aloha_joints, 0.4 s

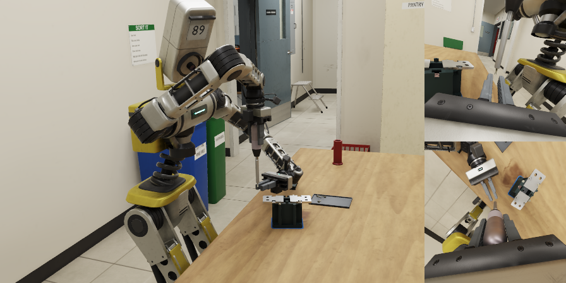R joints 127 -10 -101 97 -54 71 37, 265 124 271, 0 0 -100, 87 -49 0, 35. L joints 23 57 -63 90 -25 78 -122, 270 143 91, -33 -94 5, -94 33 -1, 12. Torso joints 400. Base. Camera 789 -1313 667, -42 87 -25, 90 42 -6
[0.407, 0.998, -1.094, 1.577, -0.441, 1.370, -2.126, 0.11, 2.210, -0.174, -1.764, 1.701, -0.946, 1.234, 0.640, 0.32, 0.400, 0.000, 0.000, 0.000]

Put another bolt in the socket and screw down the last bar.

[0.564, 1.080, -1.101, 1.572, -0.634, 1.332, -1.949, 0.11, 2.164, -0.122, -1.790, 1.560, -0.955, 1.326, 0.476, 0.20, 0.400, 0.000, 0.000, 0.000]
